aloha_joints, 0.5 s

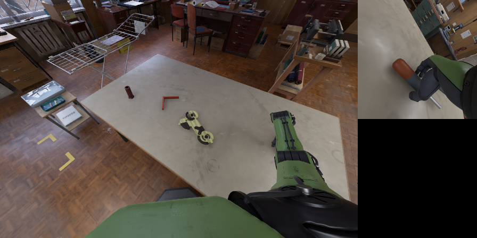R joints 25 43 46 -93 80, 354 -631 783, -28 11 -96, -38 -92 1, 53, tips 15 13 124, 24 81 125, 6 81 125, -10 40 66. Torso joints 709. Base. Head -5 54. Camera 123 -7 1455, 59 -5 -81, -9 -100 0
[0.432, 0.752, 0.810, -1.624, 1.401, 0.55, 0.015, 0.013, 0.124, 0.024, 0.081, 0.125, 0.006, 0.081, 0.125, -0.010, 0.040, 0.066, 0.709, 0.000, 0.000, 0.000, -0.086, 0.941]

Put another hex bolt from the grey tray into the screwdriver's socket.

[0.339, 0.854, 0.947, -1.550, 1.362, 0.54, 0.015, 0.013, 0.124, 0.024, 0.080, 0.125, 0.006, 0.081, 0.125, -0.010, 0.040, 0.066, 0.709, 0.000, 0.000, 0.000, -0.087, 0.940]
